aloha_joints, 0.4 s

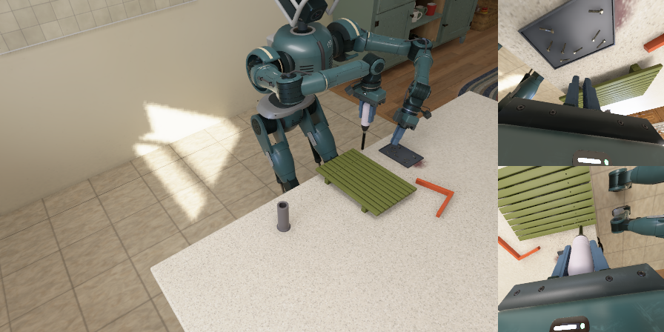R joints 104 19 -91 98 -77 92 -11, 417 -19 217, 1 0 -100, -100 0 -1, 33. L joints 80 43 -90 98 -81 64 -75, 473 100 80, -1 -44 -90, 82 -52 25, 9. Torso joints 323. Base. Camera 1204 -991 1010, -67 38 -64, 56 83 -9
[1.404, 0.747, -1.570, 1.703, -1.416, 1.111, -1.310, 0.08, 1.812, 0.332, -1.581, 1.715, -1.340, 1.602, -0.187, 0.30, 0.323, 0.000, 0.000, 0.000]

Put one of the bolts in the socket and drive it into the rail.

[1.512, 0.636, -1.704, 1.688, -1.606, 1.352, -1.380, 0.09, 1.814, 0.333, -1.579, 1.713, -1.339, 1.604, -0.189, 0.00, 0.323, 0.000, 0.000, 0.000]
